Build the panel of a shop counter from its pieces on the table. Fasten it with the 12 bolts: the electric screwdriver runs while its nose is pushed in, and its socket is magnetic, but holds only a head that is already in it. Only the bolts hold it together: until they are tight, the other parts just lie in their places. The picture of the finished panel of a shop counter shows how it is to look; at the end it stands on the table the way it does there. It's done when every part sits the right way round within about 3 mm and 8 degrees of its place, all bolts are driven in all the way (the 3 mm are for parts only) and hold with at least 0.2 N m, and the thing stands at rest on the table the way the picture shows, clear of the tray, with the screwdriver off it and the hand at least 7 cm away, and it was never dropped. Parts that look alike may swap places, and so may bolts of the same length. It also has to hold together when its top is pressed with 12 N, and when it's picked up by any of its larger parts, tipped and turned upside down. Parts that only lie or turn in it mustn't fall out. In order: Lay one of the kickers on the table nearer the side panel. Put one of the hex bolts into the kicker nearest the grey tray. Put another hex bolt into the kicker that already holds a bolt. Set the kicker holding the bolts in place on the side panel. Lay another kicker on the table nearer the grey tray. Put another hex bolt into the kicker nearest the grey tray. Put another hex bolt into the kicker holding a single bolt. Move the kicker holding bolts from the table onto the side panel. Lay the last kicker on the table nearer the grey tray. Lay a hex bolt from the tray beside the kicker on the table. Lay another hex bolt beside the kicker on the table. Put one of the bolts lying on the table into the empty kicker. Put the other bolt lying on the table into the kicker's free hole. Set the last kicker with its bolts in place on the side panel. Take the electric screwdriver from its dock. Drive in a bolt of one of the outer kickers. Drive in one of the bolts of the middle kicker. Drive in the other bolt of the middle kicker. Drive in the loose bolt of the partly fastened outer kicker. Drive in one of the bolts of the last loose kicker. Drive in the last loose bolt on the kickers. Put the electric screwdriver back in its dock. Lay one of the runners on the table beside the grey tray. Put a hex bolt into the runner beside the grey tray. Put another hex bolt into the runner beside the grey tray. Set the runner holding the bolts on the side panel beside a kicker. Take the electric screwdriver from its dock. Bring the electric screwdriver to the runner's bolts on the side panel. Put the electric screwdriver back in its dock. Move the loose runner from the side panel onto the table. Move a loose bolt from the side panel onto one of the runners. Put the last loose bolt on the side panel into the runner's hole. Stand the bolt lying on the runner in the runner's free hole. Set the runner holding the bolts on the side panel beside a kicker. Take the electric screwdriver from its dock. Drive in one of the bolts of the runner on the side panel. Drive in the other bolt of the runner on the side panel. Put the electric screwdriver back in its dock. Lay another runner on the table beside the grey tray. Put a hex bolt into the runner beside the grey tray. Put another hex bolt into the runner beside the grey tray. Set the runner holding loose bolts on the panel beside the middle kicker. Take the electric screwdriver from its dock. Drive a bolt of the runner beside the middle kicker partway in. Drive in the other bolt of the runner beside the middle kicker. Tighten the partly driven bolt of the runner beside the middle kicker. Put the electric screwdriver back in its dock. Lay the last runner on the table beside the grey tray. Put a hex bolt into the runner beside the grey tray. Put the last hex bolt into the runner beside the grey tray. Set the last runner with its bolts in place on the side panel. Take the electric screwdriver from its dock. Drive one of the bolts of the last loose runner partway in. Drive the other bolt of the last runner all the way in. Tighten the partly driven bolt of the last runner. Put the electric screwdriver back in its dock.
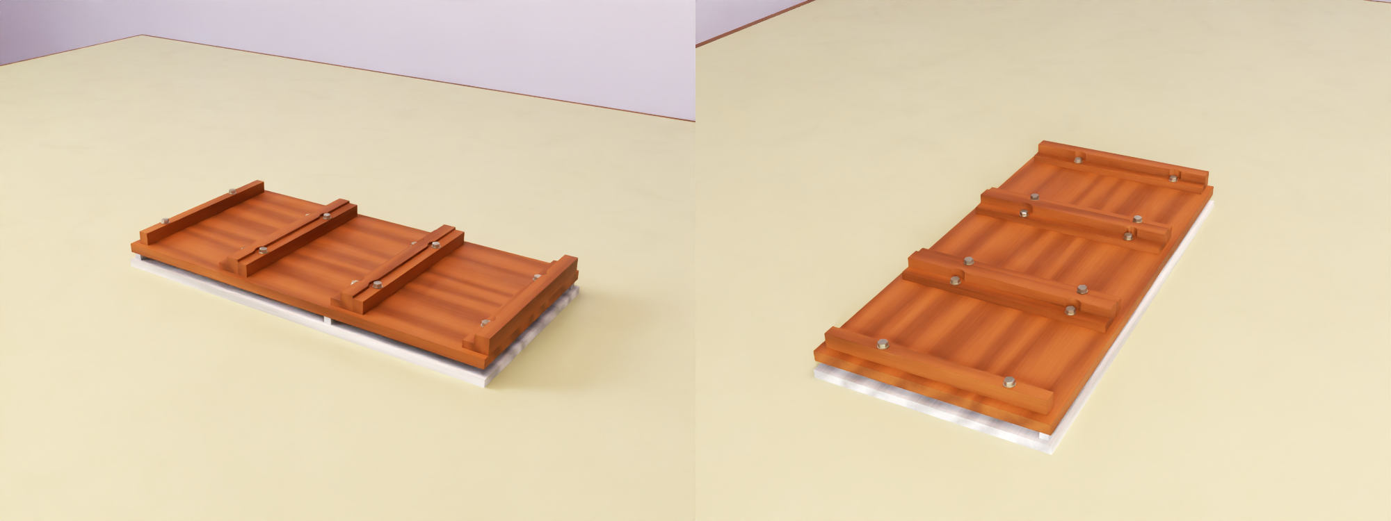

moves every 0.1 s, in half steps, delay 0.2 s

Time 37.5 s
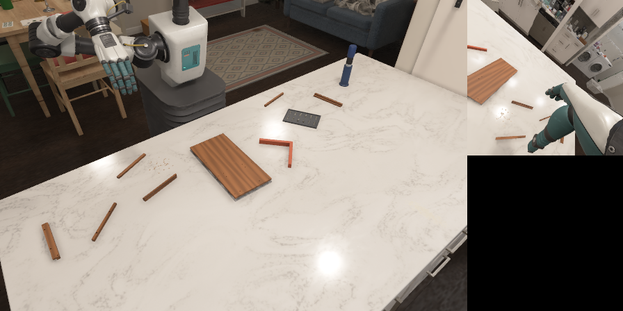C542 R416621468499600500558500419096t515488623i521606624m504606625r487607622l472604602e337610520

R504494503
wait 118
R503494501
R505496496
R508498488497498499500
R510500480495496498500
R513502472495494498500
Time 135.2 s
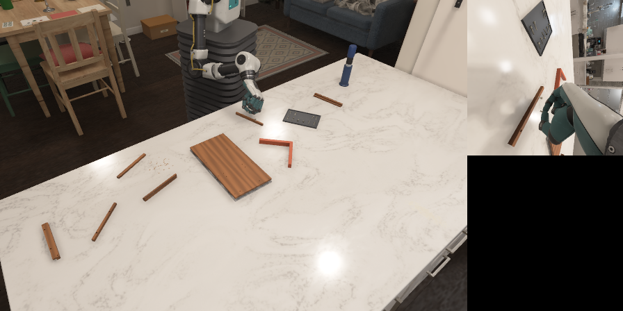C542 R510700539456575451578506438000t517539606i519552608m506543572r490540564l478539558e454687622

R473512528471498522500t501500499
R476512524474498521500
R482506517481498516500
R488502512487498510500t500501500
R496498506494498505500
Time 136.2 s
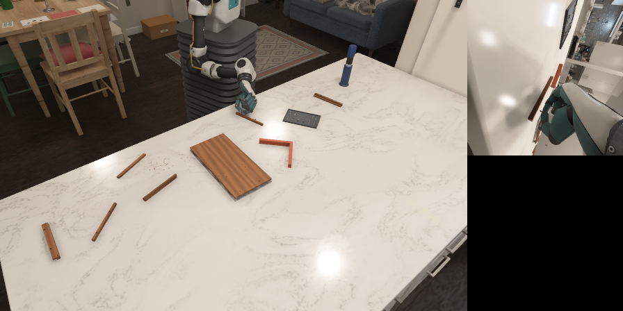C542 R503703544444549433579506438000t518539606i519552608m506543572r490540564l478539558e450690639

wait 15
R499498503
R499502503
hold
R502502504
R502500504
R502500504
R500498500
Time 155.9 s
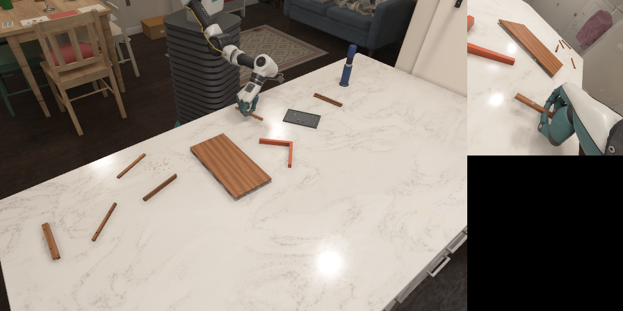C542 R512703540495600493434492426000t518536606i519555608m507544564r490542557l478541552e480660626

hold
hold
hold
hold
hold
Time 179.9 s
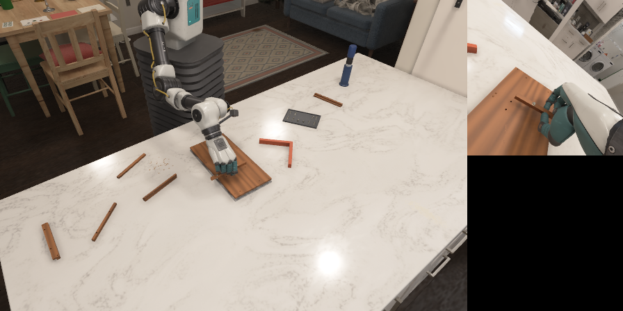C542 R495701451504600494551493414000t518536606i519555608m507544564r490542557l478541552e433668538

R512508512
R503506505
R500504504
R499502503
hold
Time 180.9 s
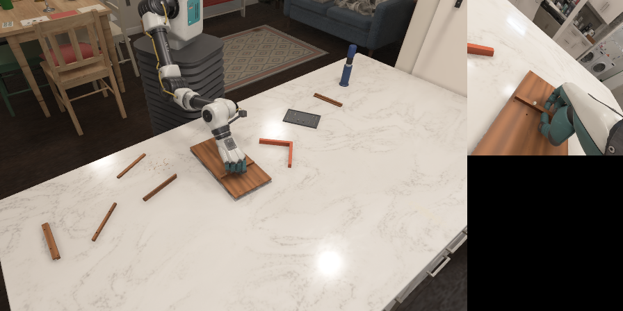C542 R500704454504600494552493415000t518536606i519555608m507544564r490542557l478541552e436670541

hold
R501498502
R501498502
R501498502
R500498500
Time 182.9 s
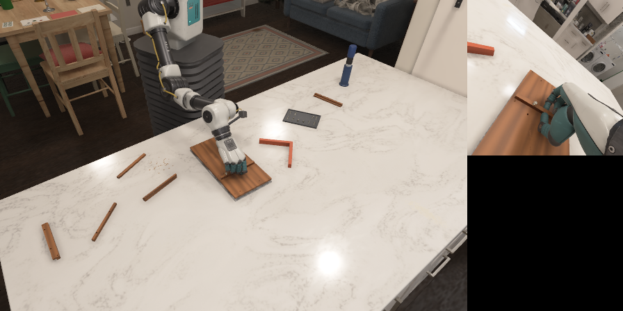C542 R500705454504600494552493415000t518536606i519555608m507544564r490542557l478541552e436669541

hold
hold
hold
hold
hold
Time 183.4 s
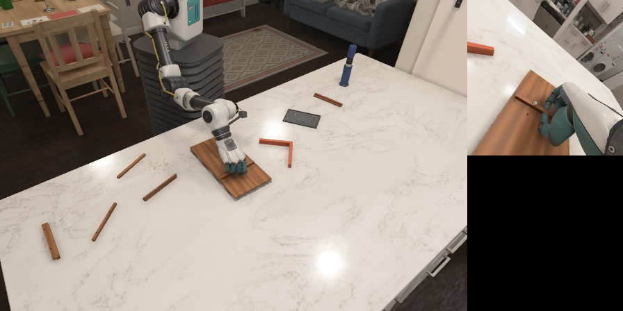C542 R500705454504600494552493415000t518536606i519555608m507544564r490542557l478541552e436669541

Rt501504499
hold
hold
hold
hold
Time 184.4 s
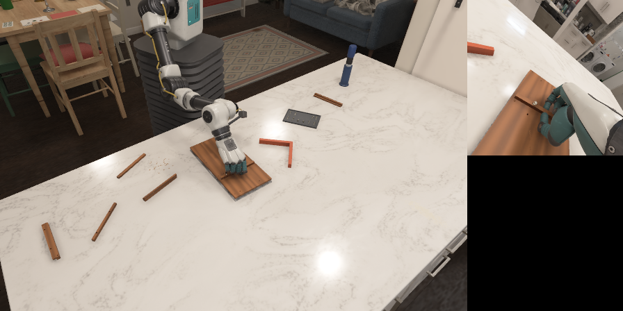C542 R500705454504600494552493415000t518536606i519555608m507544564r490542557l478541552e436669541

Rt500498500i500502500
Rt500498500i500502500
hold
hold
Rt501495502i500503500
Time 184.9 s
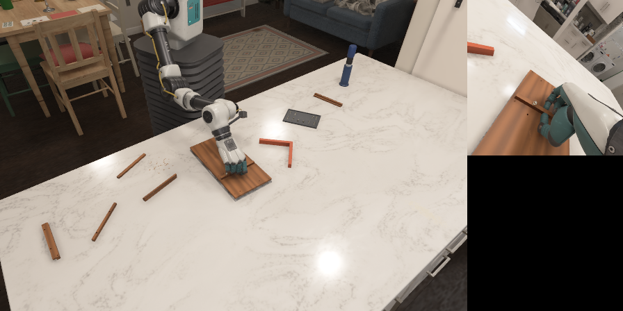C542 R500705454504600494552493415001t518534605i519557608m507544564r490542557l478541552e436669541

R499494503t501494502
R497492504t501493502i500503500
R497490504t500495501
R496482502t500497500
R491470500500500500500t499500499i499502500m500500501r500500501l500500501
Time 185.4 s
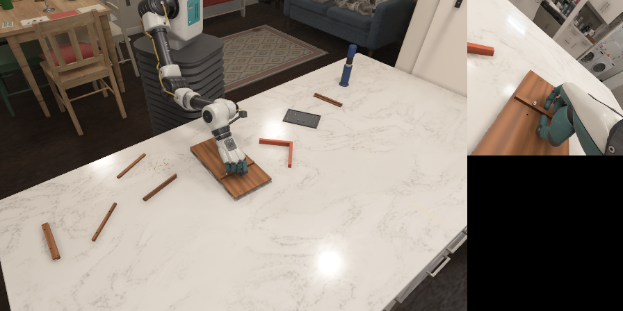C542 R500705454504600494552493415008t519529607i519560608m507544564r490542557l478541552e436669541

R477462498503498501500t499500499i499506500m500499505r500499504l501498503
R456462492506496504500i499506500m500500506l501497503
R441468488506494504500i499504500m499500506l501498503
R433476489507494506500m499500505r500500502
R441488492506496504500r500500502l500500502
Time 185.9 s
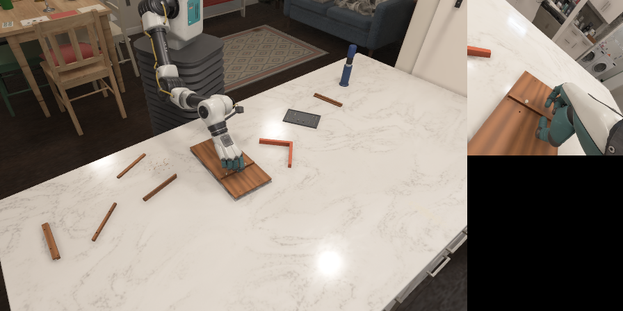C542 R494698453502600496553495415012t518527606i518566608m507544570r490541561l479539555e429667536

R458492495504496505500m500500502r500500502
R475496498r500500502l500500502
Rr500500502
Rr500500502
Rl500501501
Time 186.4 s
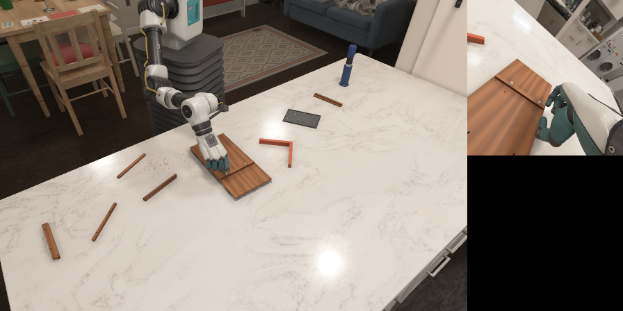C542 R483696451499600500556500417013t518527606i518567608m506543574r490541564l479538558e421665533

Rr500499501
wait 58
R500496504500496500500
R502494508500492500500
R501492517500484500500
R500492524500476500500
R499490531500468500500
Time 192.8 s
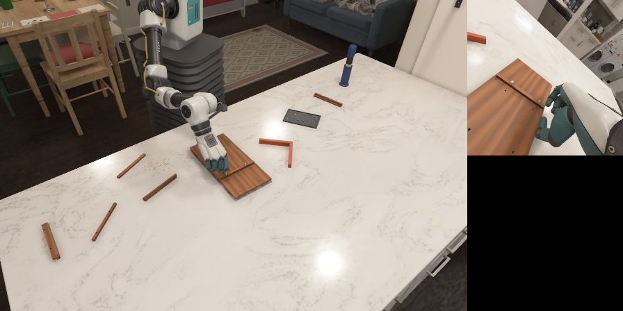C542 R483696452499600500559500419013t518527606i518567608m506543574r490540566l478539559e420665533

R501486535500464500500
R502488537502462499500
R502492537502460499500
R499492536500460500500
R499490536499462498500
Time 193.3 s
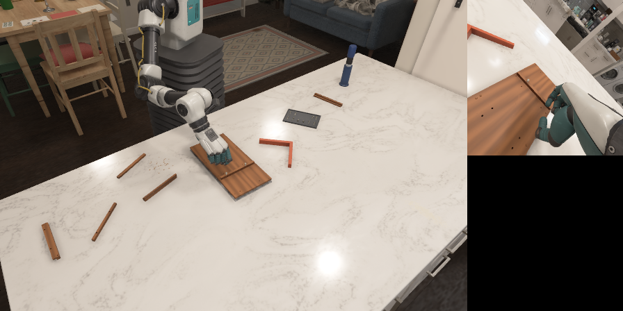C542 R484695459499600500579501439013t518527606i518567608m506543574r490540566l479539559e412664531

R499488536501460497500
R501488535502460499500
R502488532500464500500
R503490530500470500500
R500492524500478500500
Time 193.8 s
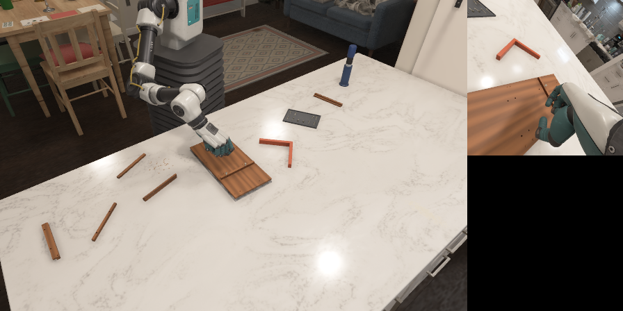C542 R484693467500600500595500469013t518527606i518567608m506543574r490540566l479539559e406661529

R499494516502484499500
R500496509
R500496504
hold
hold
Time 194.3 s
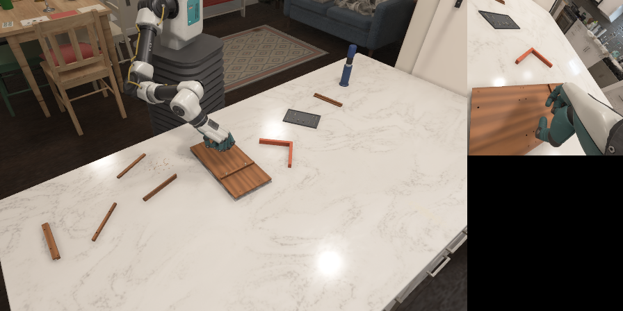C542 R484692471500600500599500483013t518527606i518567608m506543574r490540566l479539559e405660529

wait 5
B497496495
B492490487
B487484479
B482479471
B478473464
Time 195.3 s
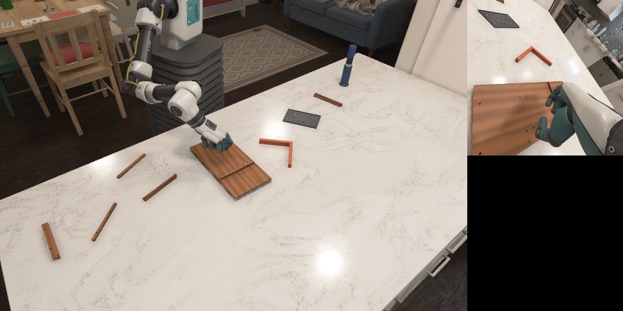C542 R478692469500600500598500481013t518527606i518567608m506543574r490540566l479539559e397660528

B475469459
B472467456
B471466454
B471466454
B472467455
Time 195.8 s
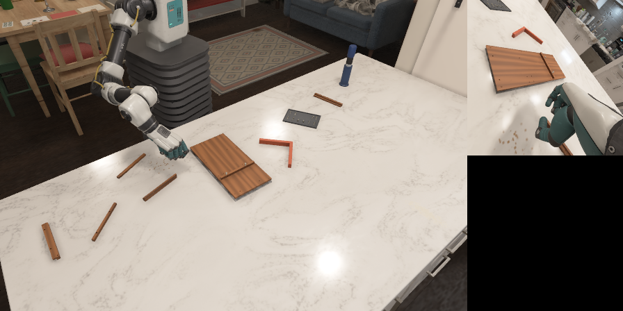C542 R434693459500600500595500467013t518527606i518567608m506543574r490540566l479539559e362660530

B474470459
B477473464
B482479471
B487484478
B493490487
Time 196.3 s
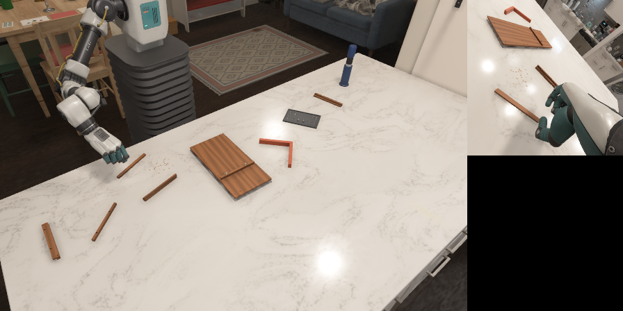C542 R388692456500600500589500454013t518527606i518567608m506543574r490540566l479539559e329660536

hold
hold
hold
hold
hold
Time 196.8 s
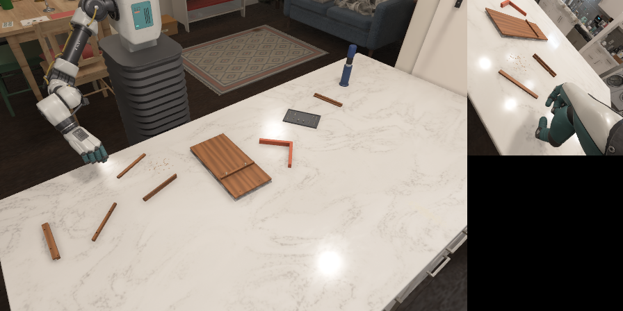C542 R379692456500600500587500451013t518527606i518567608m506543574r490540566l479539559e324660537

hold
R499496503
hold
hold
hold
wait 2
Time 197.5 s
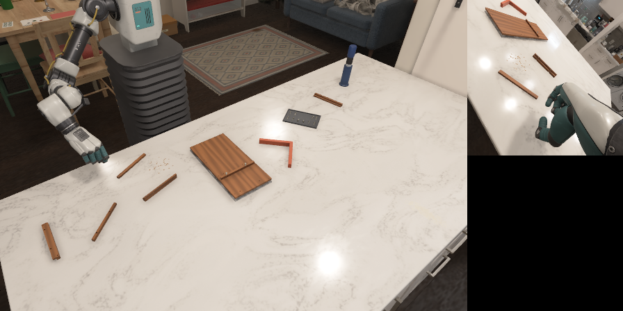C542 R379692456500600500587500451013t518527606i518567608m506543574r490540566l479539559e324660537

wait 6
R501498502
R500504500
R502512499
R504520498
R506526499498498501500
R504524498
R502518499
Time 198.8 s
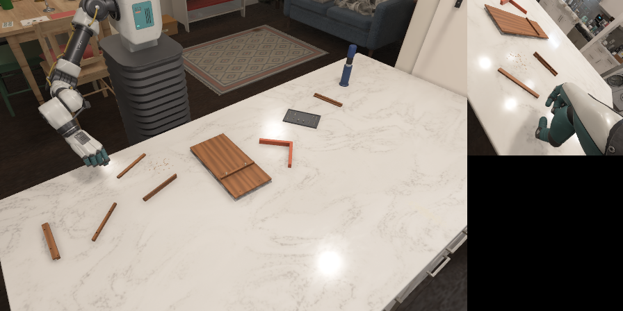C542 R379697456500600500587500451013t518527606i518567608m506543574r490540566l479539559e326662538

hold
hold
R499496503
hold
hold
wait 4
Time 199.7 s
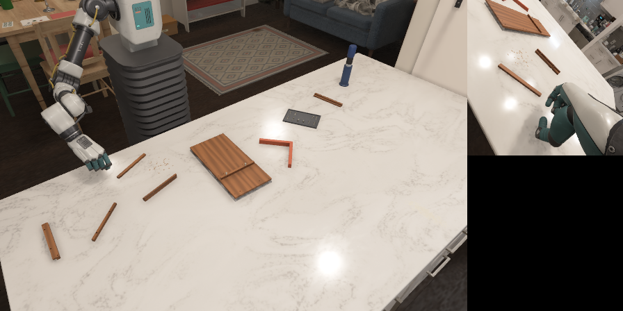C542 R379699455500600500587500451013t518527606i518567608m506543574r490540566l479539559e328663538

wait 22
Rt499496501i499504500
R510498507t498490501i499510500
R525502511
R547508520499500498500t499494500
R568514528498502496500
R584518538497502495500
R589516540497502495500
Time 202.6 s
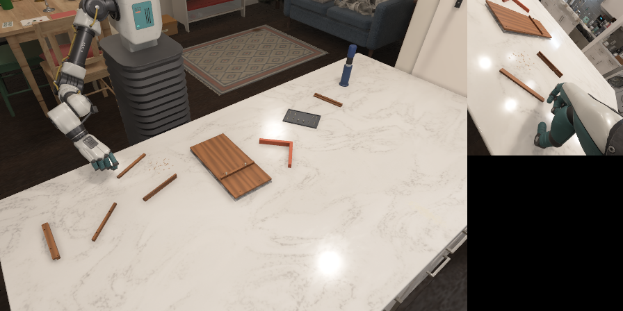C542 R387702458501600499587499451027t516518607i516577608m506544574r490540566l479539559e333667540

R580516534
R561518522496502497500
R538520511
R518520505
R507514501
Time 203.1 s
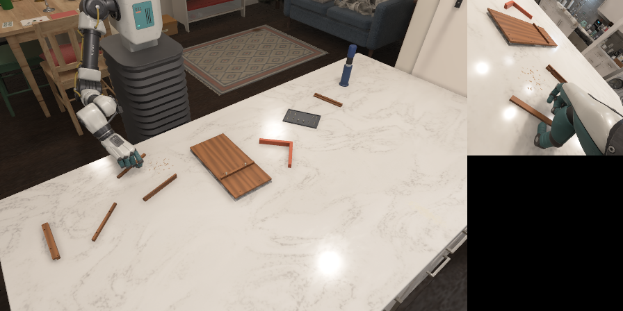C542 R404707465504600497586495450028t516517607i516577608m506544574r490540566l479539559e347675546

R504510503
R505502502
R508500498
R510500498
R510498498
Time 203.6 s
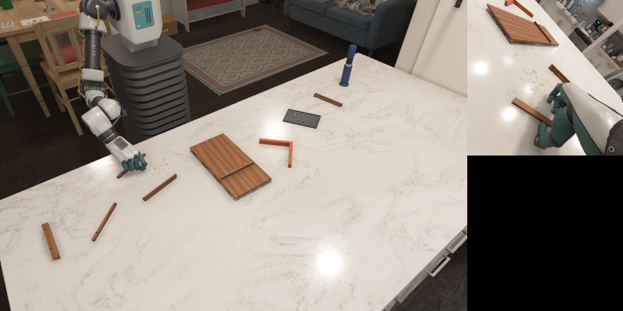C542 R406709464504600497586495450028t516517607i516577608m506544574r490540566l479539559e349676547

R510496498t501500500
R511494495
R511494495
R509494496
R510492498
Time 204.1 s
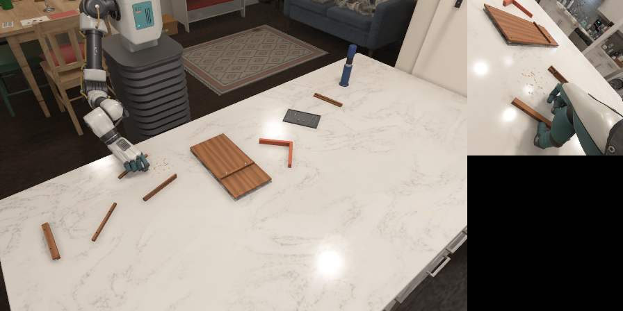C542 R408709463504600497586495450028t516517607i516577608m506544574r490540566l479539559e352675545

R510490498
R510490498
R510492498
R510494498
R510492498
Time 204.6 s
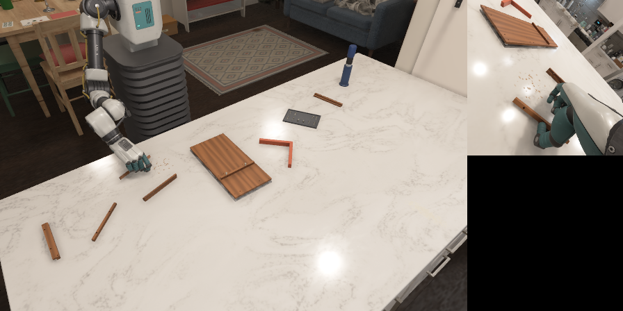C542 R411708461504600497586495450028t516517607i516577608m506544574r490540566l479539559e355675544

R505486497
R502480499
R498480501
R497482499t500503500i500496500
R489484496t500506500i501490500
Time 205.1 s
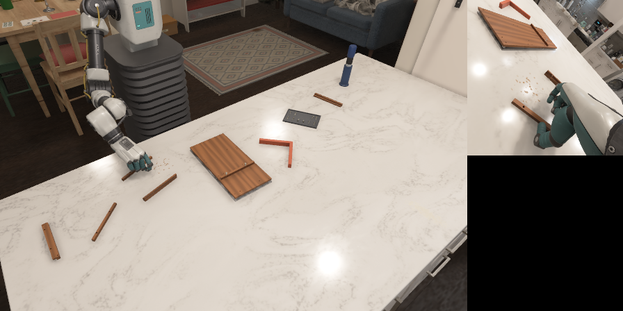C542 R412706461504600497586495450028t517517607i516577608m506544574r490540566l479539559e356674543

R479482492501500502500i500495500
R461484487502500504500i500495500
R449486480503500505500i500497500
R440492475503500505500
R439492473504500503500t500503500
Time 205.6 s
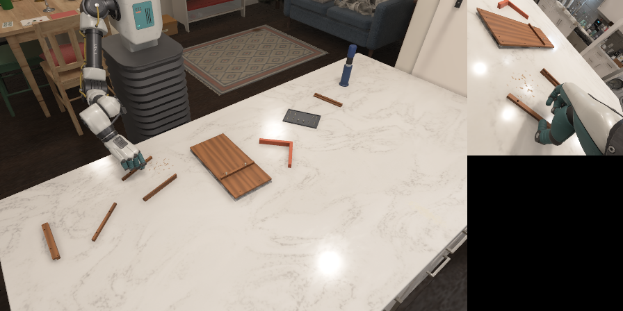C542 R403703457501600498586498450017t517523607i517568608m506544574r490540566l479539559e352671540

R449494480504500503500t500502500
R465494487t501504498i501495498m500500499r500500499l500500499
R483496497t501507497i501492496m500500497r500500497l501500497
Rt501501500i500501500m500500501r500500501l500500501
Rt500499501r500500501
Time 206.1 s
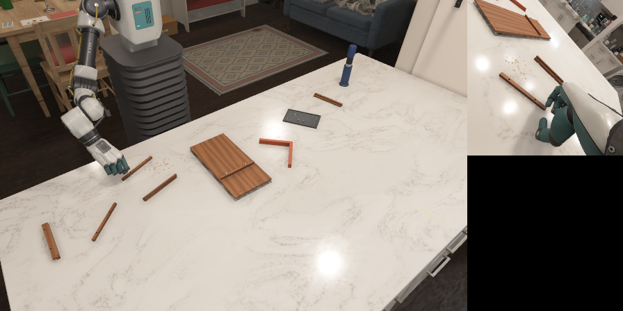C542 R394702453500600500587500450008t517529605i518562605m506543572r490540564l479539558e345667536

Rl500500502
hold
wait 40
R504498505t500501500i500499500
R511498508497502499500t500503499i500497499m500500498r500501499l500500499
R523502516496506497500t500504499i500496499m500500497r500500497l501500497
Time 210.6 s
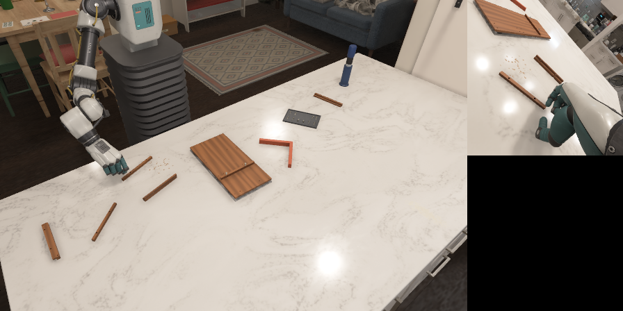C542 R394702453500600500587500450013t517527606i517567608m506543574r490540566l479539560e345667536

R539504528496510495500m500500497
R554508535497514493500t500503499i500497499m500500497r500500497l501500497
R557510537497514493500m500500497r500500497l500500498
R550512532495514494500m500500497l500500498
R537514527496510495500t500502500i500498500m500500497r500500497l500500498
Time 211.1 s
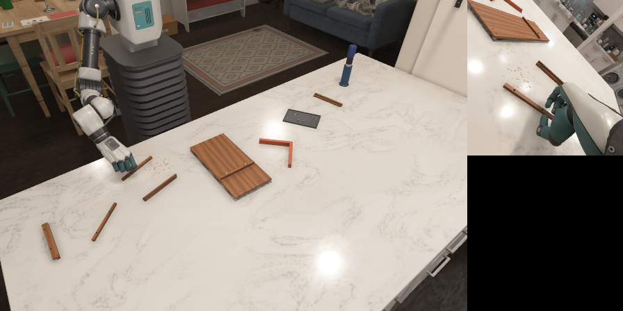C542 R405705459504600497581495442005t517533605i518562606m506543569r490540561l479539556e349673543

R522514519498506496500m500500497l500501498
R507514510499502498500t500498502i499501502m500500506r500500505l500500504
R502512504m500500506
R499508503i500502501m500500506r500501504
R499508503r500500502l500500502
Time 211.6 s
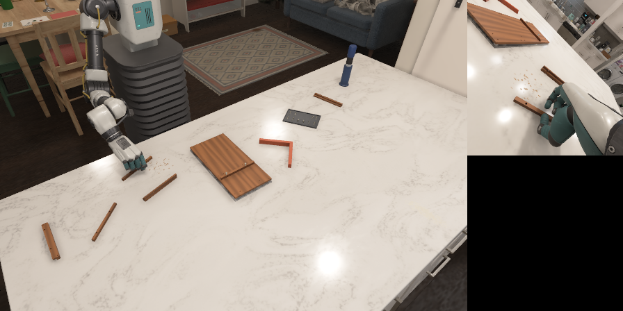C542 R409708462507600495579492439004t517533604i518562608m506543572r490540564l479539558e352677548

R499508503t500497503r500500501
Rt500500503i500496500
Rt500502503i500495500
Ri500495500
Rt500502502i501495500
Ri501495500
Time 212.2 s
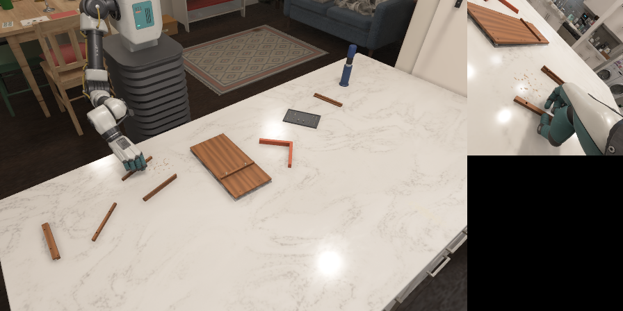C542 R409708462506600495579492439001t517535604i518559608m506543574r490540566l479539559e352677548

Rt500501502i501495500
Rt500497502i500499499
Rt500500501i500497498m500501499r500500499l500500499
Rt501501501m500500497r500500497l501500497
Ri501497498m500500497
Rm500500497r500500497
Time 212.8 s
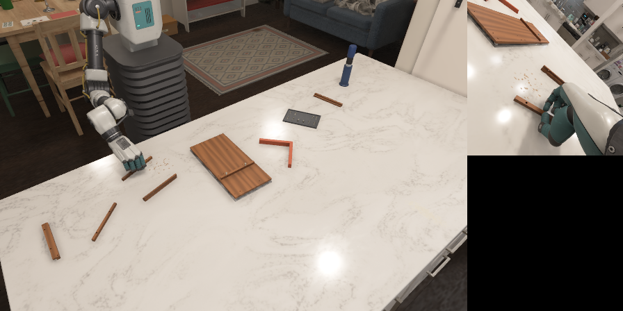C542 R409708462506600495579492439000t517536603i519554607m506543573r490540565l478539559e352677548

Ri501497499m500500497r500500497l500500498
Rt500501502m500500497l500500498
Rm500500497r500500497l500500498
Ri500497498m500500497r500501498l500501498
Ri500496498r500501498
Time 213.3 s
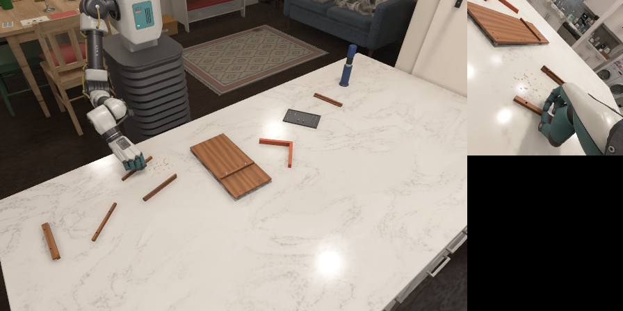C542 R409708462507600495579492439000t517537603i520553608m506543567r490540560l479539555e352677548

Rt501501501m500501498l500501499
Rr500501499l500501499
hold
Rr500501499
Rr500501499
R500506504
R500504504
R498502505
R498494505
R498486505t500501501
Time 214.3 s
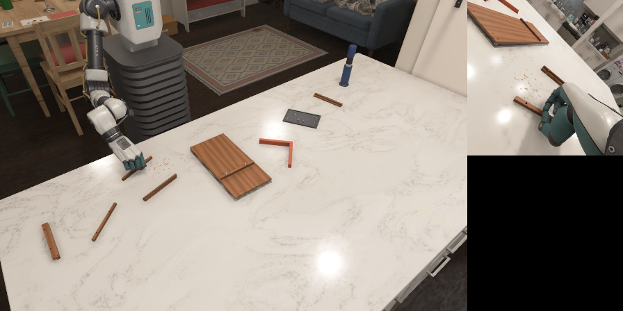C542 R409708462507600495579492439000t518538603i519552608m506544565r490542557l478541552e353677548

R500476504t500501501
R500470504t500502500
R502472504t500502500i500498499
R501496502
Rt500502500
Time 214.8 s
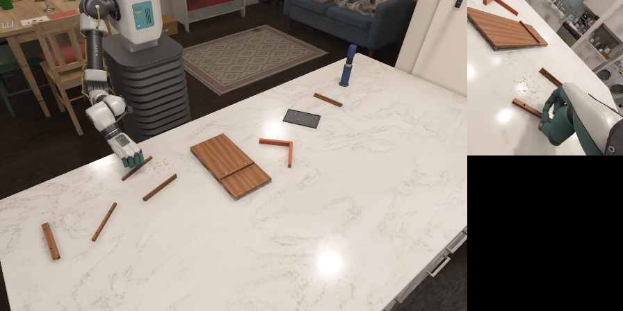C542 R409703463506600495579492439000t518539605i520550606m506544564r490542557l479541552e352677548

Ri500498499
hold
Rt500502499i500497499
hold
Rt500503499
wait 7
Rt500501499i500500499m500500501r500500501l500500501
Rt500495502i499508501m500499505r500499505l500499503
Rt500489501i498515501m500500506r500498508l500499505
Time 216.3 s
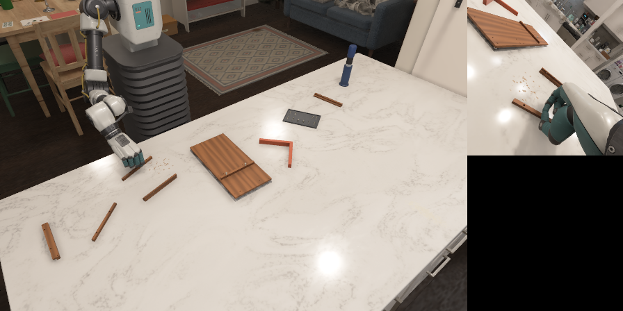C542 R409705462506600495579492439000t517539606i519550607m506544565r490542557l479541553e352677548

Rt500488502i498515501m500500506l500499505
Rm500500506r500499504l500499504
Rt500497500
Rt500499499m500500502
Rt500500499
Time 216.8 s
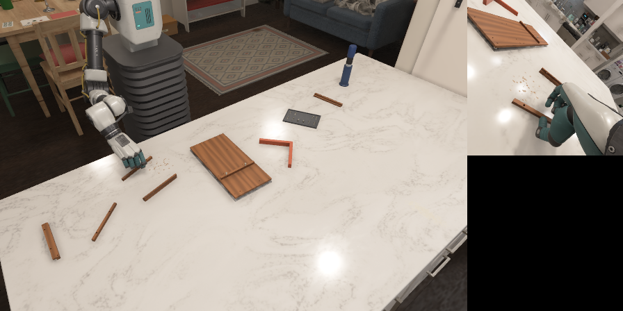C542 R409705462506600495579492439013t517527607i517566608m506544574r490540566l479539559e352677548

R496494500
R487488495501498502500
R472484487502496504500
R456482476503496505500
R448482469503494507500
R448484469504494509500
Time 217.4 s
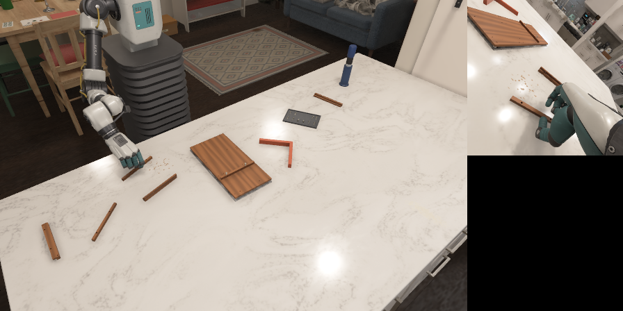C542 R405703460505600496580494440013t517527606i517566608m506544574r490540566l479539559e349674544

R457490474503494507500
R469496481
R482498491503498501500
R493496499501500502500
R499496503
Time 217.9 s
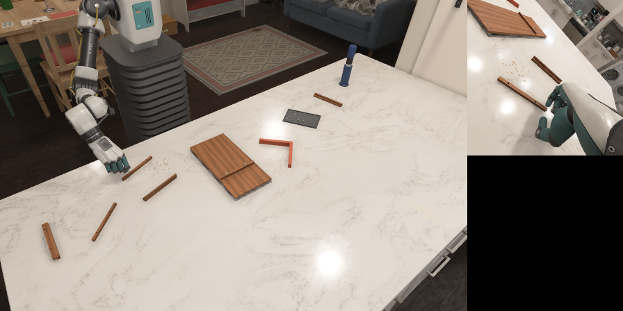C542 R394702453500600499582500443013t517527606i517566608m506544574r490540566l479539559e345669538

hold
hold
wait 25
R502496504t500503500i500498500
R510498507499500498500t500503499i500497499m500500499r500501499
R519500513498502496500t500504498i501496498m500500497r500500497l501500497
